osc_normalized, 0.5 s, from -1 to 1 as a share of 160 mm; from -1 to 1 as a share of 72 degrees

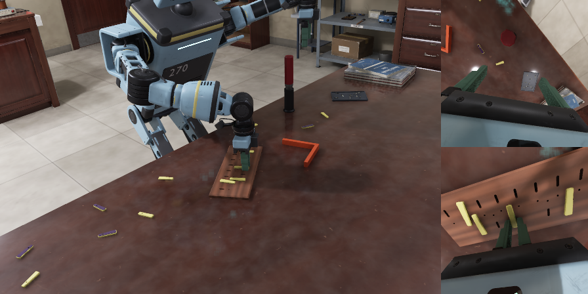R 620 -201 24, 0 0 -100, -52 85 0, 13. L 470 319 292, 0 -1 -100, -50 86 0, 110. Base. Camera 1442 -1006 731, -67 57 -48, 68 73 -8

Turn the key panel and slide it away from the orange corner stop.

[-0.183, -0.089, -0.001, -0.002, -0.002, -0.284, 1.00, 0.000, 0.000, 0.000, 0.000, 0.000, 0.000, -1.00, 0.000, 0.000, 0.000]
